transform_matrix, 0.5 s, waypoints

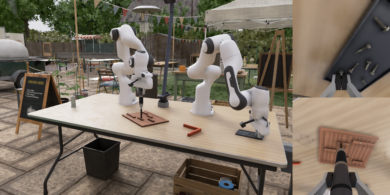R 452 16 213, 0 1 -100, -38 -93 -1, 30. L 420 775 18, -2 5 -100, -93 -37 0, 2. Camera 1811 738 511, -87 -44 -21, -45 89 0
right matrix: 0.926 -0.376 0.005 0.452 -0.376 -0.926 0.005 0.016 0.003 -0.007 -1.000 0.213; gripper: 0.030
left matrix: 0.372 -0.928 -0.017 0.420 -0.927 -0.373 0.047 0.775 -0.050 -0.001 -0.999 0.018; gripper: 0.002

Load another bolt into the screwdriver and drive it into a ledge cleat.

right matrix: 0.926 -0.377 0.002 0.451 -0.378 -0.926 0.006 0.015 -0.001 -0.007 -1.000 0.209; gripper: 0.000
left matrix: 0.373 -0.928 -0.017 0.420 -0.927 -0.373 0.048 0.775 -0.050 -0.002 -0.999 0.037; gripper: 0.000
